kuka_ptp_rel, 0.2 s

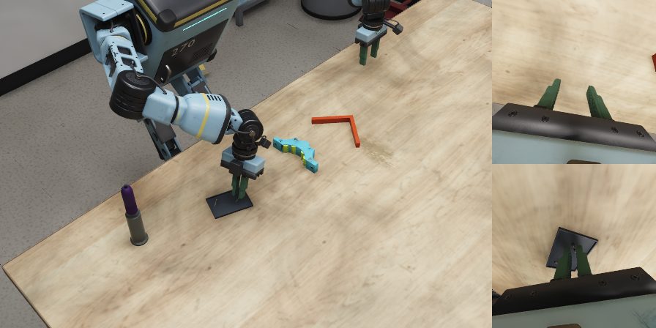R joints 130 30 -121 92 85 -76 137, 560 -239 29, 8 -29 -96, 97 26 0, 11. L joints 97 73 -65 105 84 -94 -148, 473 435 102, 0 0 -100, 4 -100 0, 50. Torso joints 356. Base. Camera 1423 -960 1251, -54 47 -70, 68 73 -4

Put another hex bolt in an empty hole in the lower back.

R: PTP_REL {A1 -0.51, A2 -0.32, A3 -0.02, A4 -0.22, A5 -0.23, A6 0.13, A7 0.79}
